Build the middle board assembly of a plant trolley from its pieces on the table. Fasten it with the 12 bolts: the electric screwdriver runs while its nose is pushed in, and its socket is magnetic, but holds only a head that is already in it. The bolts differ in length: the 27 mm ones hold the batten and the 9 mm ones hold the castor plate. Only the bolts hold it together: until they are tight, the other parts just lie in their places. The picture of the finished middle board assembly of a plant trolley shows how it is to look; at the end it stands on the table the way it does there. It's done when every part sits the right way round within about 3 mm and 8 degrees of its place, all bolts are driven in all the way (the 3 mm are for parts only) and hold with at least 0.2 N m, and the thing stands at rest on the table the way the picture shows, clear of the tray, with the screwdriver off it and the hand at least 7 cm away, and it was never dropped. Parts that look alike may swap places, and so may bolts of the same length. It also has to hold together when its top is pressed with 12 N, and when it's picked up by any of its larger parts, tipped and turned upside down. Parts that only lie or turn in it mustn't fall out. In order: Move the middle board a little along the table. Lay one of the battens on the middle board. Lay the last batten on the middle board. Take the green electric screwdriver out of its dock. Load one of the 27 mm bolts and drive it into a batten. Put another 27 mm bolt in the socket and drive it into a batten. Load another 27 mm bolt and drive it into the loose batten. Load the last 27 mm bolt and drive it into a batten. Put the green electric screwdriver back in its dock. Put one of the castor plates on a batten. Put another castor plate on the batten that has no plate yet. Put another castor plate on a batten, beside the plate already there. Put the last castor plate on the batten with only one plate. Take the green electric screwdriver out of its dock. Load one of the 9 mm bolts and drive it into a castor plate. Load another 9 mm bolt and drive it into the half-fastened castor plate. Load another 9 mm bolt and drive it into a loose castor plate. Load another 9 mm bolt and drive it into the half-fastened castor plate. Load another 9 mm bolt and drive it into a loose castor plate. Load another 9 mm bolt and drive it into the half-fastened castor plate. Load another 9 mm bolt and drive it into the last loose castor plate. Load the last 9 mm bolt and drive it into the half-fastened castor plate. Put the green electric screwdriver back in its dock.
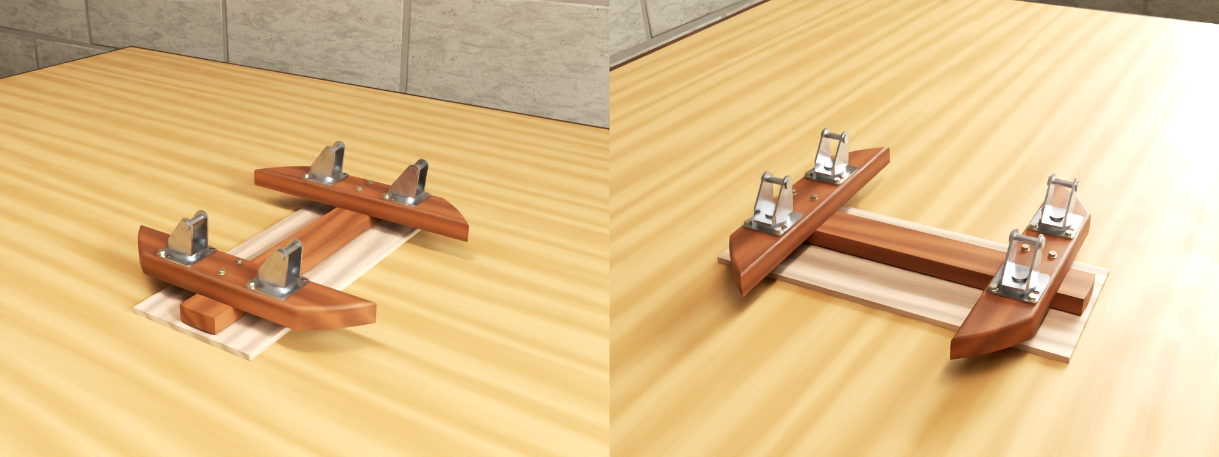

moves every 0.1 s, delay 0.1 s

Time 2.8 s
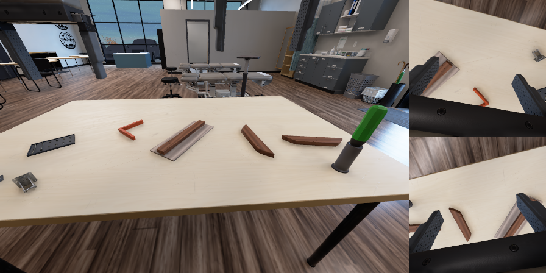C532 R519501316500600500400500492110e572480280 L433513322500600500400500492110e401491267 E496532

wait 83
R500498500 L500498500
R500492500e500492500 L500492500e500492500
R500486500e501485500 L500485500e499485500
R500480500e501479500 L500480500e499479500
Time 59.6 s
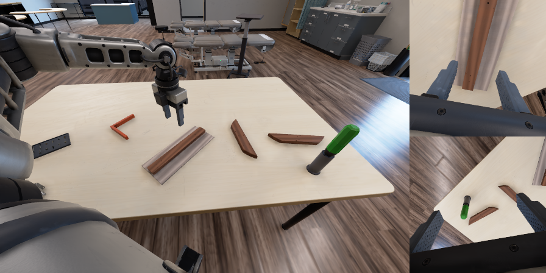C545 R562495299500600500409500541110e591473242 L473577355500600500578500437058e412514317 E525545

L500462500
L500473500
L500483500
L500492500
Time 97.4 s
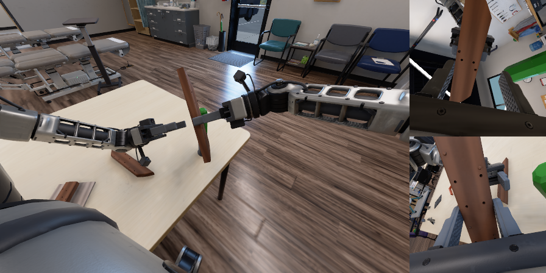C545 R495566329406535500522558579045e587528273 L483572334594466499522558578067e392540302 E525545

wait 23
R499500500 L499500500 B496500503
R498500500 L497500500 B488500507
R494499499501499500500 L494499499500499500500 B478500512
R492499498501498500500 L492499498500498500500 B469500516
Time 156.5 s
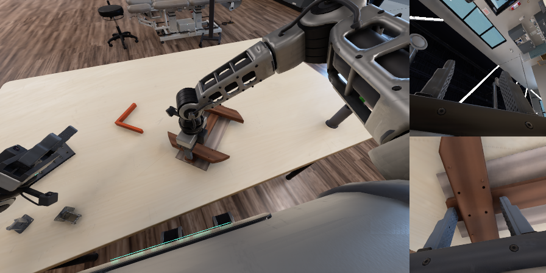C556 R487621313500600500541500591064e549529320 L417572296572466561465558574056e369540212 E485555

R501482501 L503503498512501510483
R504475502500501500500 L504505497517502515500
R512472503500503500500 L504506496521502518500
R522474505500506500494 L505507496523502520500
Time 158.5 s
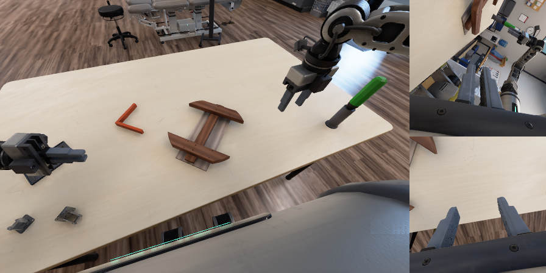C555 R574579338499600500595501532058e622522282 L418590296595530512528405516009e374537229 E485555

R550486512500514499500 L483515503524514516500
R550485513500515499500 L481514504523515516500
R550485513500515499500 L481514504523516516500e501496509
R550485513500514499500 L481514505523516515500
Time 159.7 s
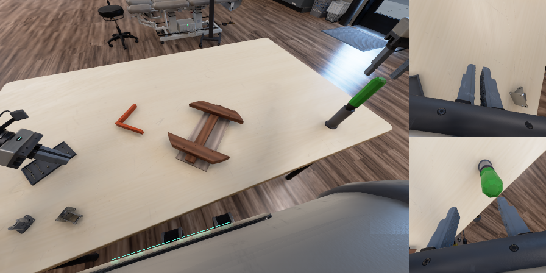C555 R634563352499600500596501472058e621521283 L391607301560580501541471414009e376536236 E485555

R510506505 L468507506515524516500
R504506502 L469506505512523515500
L474503502508519512500
R500501500 L480501501505515509500
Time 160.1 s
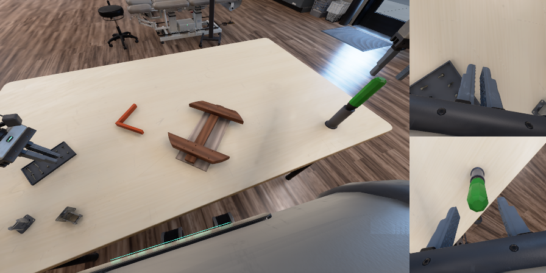C555 R640566354500600499594500467058e620520285 L376610304539592501507499400009e376535238 E485555

L482501501504513508500
L482501501503513508500
L481501501503514508500
L481500500502514508500e501495505
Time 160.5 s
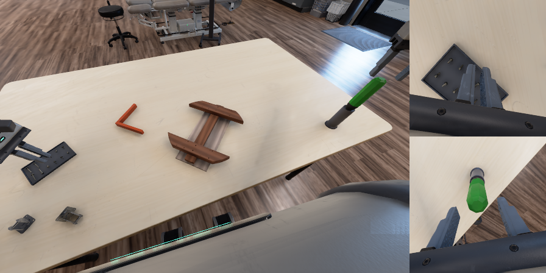C555 R640566354501600500594499467058e620520285 L367610304527596500486504401009e376535240 E485555

Re499496500 L481499500502514508500
L481499500502513508500
L482501500502513507500
L483501501502512507500
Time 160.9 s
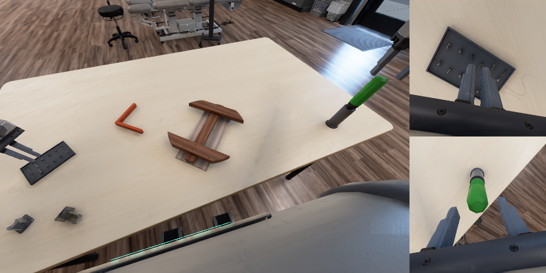C556 R635569350501600500594499467058e615523281 L354614299516599499466504406009e372538237 E485555

L484501501502512507500
L483502501502512508500
L483508501502512508500
L485514500501511506500
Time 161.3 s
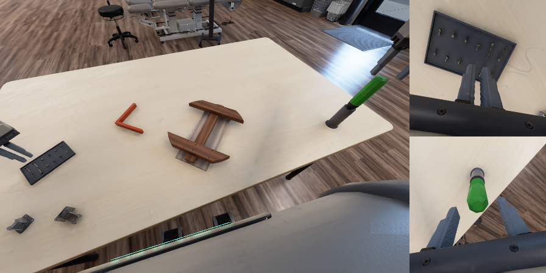C556 R635570350501600500594499467058e615523281 L347615300505600500449502414009e372538237 E485555

L490518500501507504500
L496517501
L499513501
L500509500
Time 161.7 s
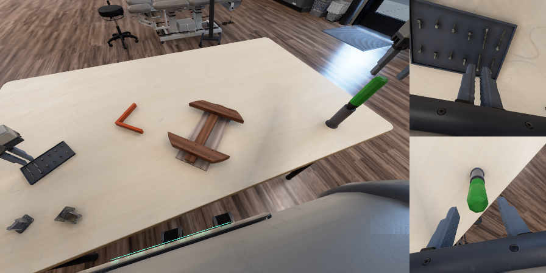C556 R635570350501600500594499467058e615523281 L344621300500600500442500419009e373541239 E485555

L500504500500500500500
hold
hold
hold
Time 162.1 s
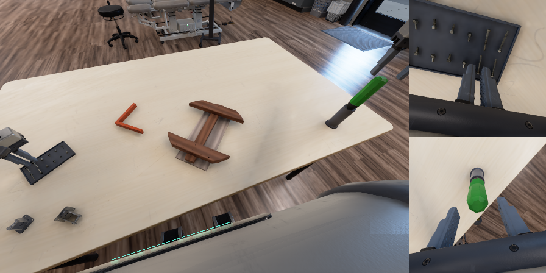C556 R635570350501600500594499467058e615523281 L344624300500600500442500419009e373542240 E485555

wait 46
L500500500500500500503
hold
R500501500 L500499500
R500504500 L500495500
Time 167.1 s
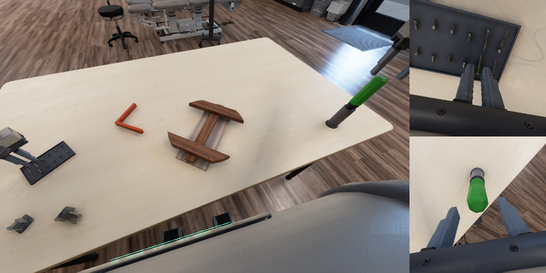C556 R635570350501600500594499467058e615523281 L344624300500600500442500419012e373542240 E485555

R500507500 L500490499
R500512501 L502485498
R500518501 L505482496
R500522500 L510484492e494487485
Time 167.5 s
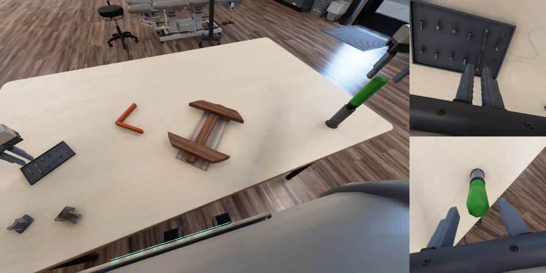C556 R635575350501600499594499467058e615524281 L345618299500600500442500419012e372539236 E485555

R500524499 L515490489500500500497
R501525499 L516502488
R500525500 L514512489
R500523500 L509518493
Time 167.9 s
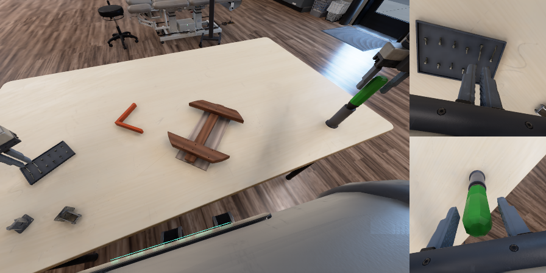C556 R635585350501600499594499467058e616527281 L351617294499600501442500419008e370536230 E485555

R500519501 L505518497
R500513501 L501514499
R500508500 L500509500
R500504500501500501500
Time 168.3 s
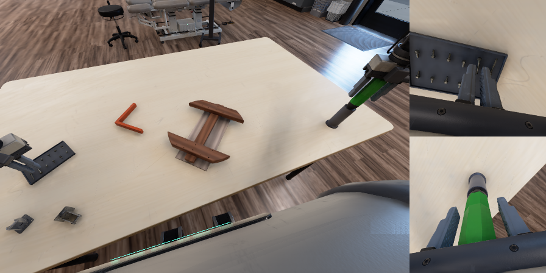C556 R635591350501600499594499467058e615528281 L352623293500600500442500419008e370538230 E485555

R500502500501500501460 L500501500
R500501500500500500460
R500502500500500500460
R499502500500500500467
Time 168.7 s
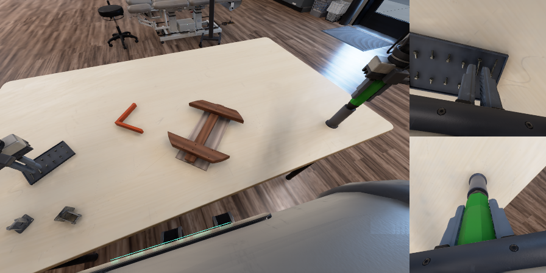C556 R635592350500600500594500467033e615528281 L352624294500600501442500419008e370538231 E485555

hold
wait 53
L500501500
L500503500
L500505500
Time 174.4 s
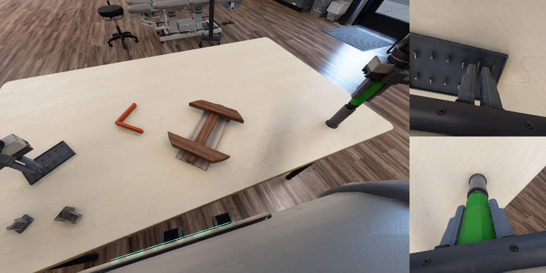C556 R635592350500600500594500467033e616528281 L352624294500600500442500419008e370538231 E485555

L500505500
L500505500
L500505500500500500503
L500504500500500500503
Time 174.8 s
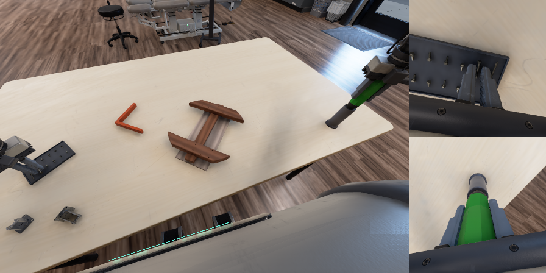C556 R635592350500600500594500467033e616528281 L352626293500600500442500419008e371539231 E485555

L500503500500500500496
hold
hold
hold
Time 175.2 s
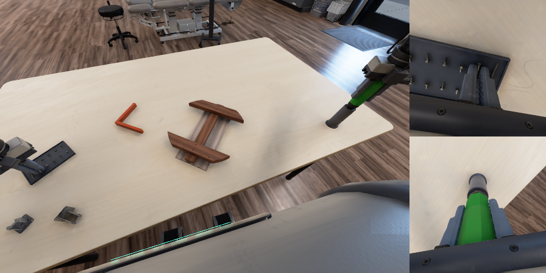C556 R635592350500600500594500467033e616528281 L352627293500600501442500419005e371539232 E485555

hold
L502501499
L503501498
L503501498
L502501498
hold
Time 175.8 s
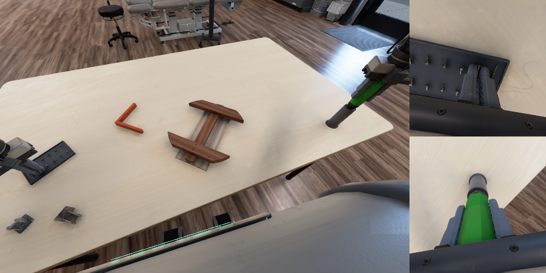C556 R635592350500600500594500467033e616528281 L353627293500600501442500419005e370539231 E485555

L501501499
L501501499499500500495
hold
L501502500
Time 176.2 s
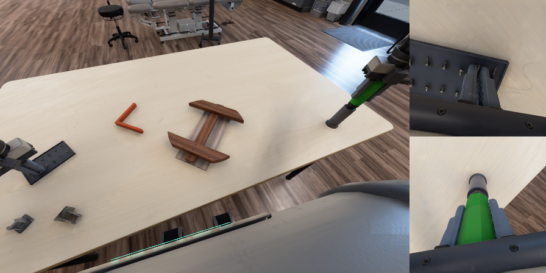C556 R635592350500600500594500467033e616528281 L353627292500600500442500419002e371539231 E485555

hold
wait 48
R500501500 L500501500
R500497500 L500497500
R500491500 L500491500
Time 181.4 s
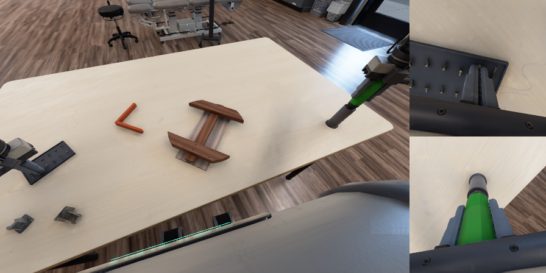C556 R635592350500600500594500467033e615528281 L353627292500600500442500419002e370539231 E485555

R499480500 L499482501
R499472499 L501476501500500499500
R499465500 L508473502499499496500
R499462500 L516473503497498493500
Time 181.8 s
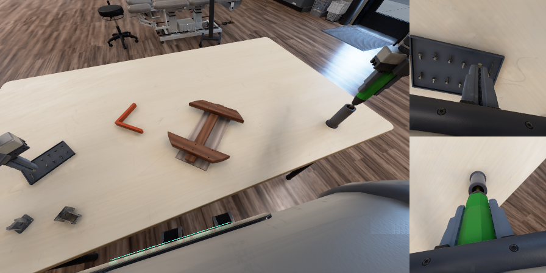C556 R635581350500600500594500467033e616526280 L354617293502600499442501418002e370536228 E485555

R499461500 L529479506495497488500
R497464499e498488502 L540484508493496483500
R489469498 L549488509491495479500
R479475497500499500500 L555490510490494476500
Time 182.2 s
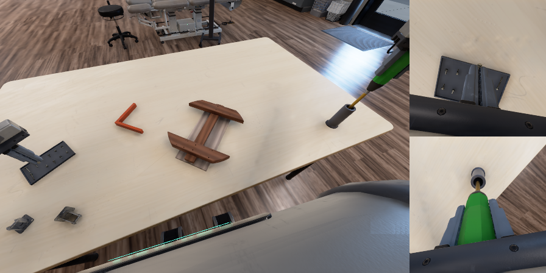C556 R634568349500600500594500467033e615524280 L368610295521597492447505416002e370535231 E485555

R468482495500498500500 L557491511490494476500
R459488493499497500500 L556490512490494476500e510508525
R453492491499497500500 L555489512490494475500
R449495491500497501500 L555488512490494475500
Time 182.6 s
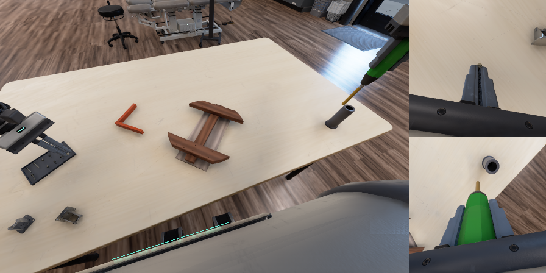C555 R624557351501600500595499470033e622519281 L397601305555582482457509410002e378534246 E485555

R447496490500497501500 L554489512490494476500
R446495490 L554488513490494476500
R446495490500498501500 L553487513490494476500e512517517
R447495491500497501500 L553487513490494476500
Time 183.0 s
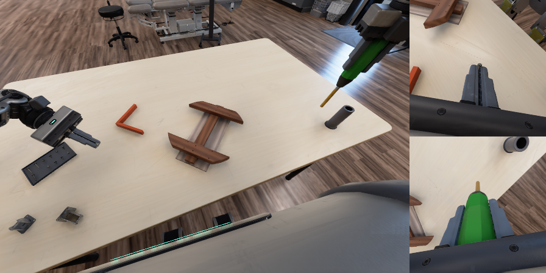C555 R602556347500600500596500473033e622520280 L421597311582553478469509405002e384542255 E485555

R448495491499496500500e493490511 L553486513490493476500
R447495491499497500500 L551486513490493476500
R446495490500497501500 L544488512491494479500
R446496490500497501500 L536490510493495482500
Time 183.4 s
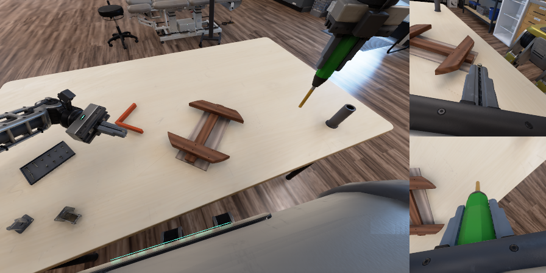C556 R572557338501600500598500479033e614519282 L440594313597514482481503402002e386556257 E485555

R446496490500497501500e484482519 L526493507495497487500
R446496490500497500500 L517496504497498492500
R447495490500497500500 L508498502
R446494490499497501500
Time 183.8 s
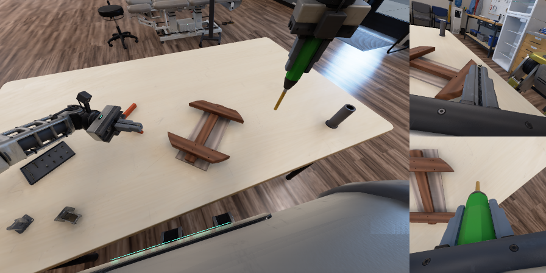C556 R552556334501600501598499483033e608513288 L448592315599500485485500401002e389561258 E485555

R446495491499497501500e471479523 L500500500500500500500
R446495491500497501500
R447495490500497501500
R447495490500497501500
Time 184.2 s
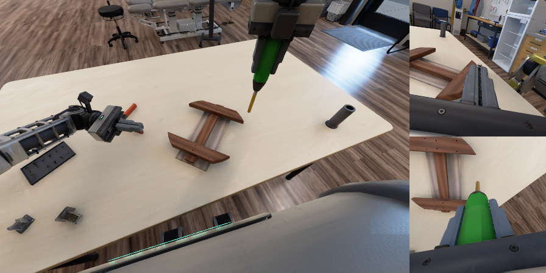C555 R534550334500600500599500487033e601501302 L453587320599500485485500401002e394556263 E485555

R446495491500497501500e458483518
R447495491500497500500
R448494490500497500500
R448495490500497501500
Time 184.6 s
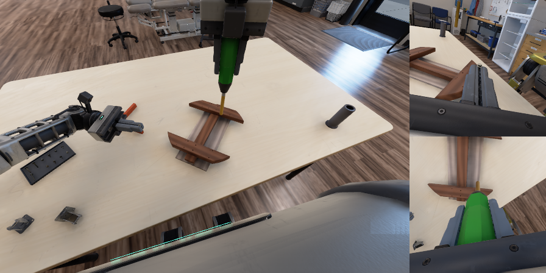C555 R511548329501600500600499491033e583494310 L453587320599500484484500401002e394556263 E485555

R448495490500498501500
R448495490500497500500
R447495489500497500500
R448495490500497501500
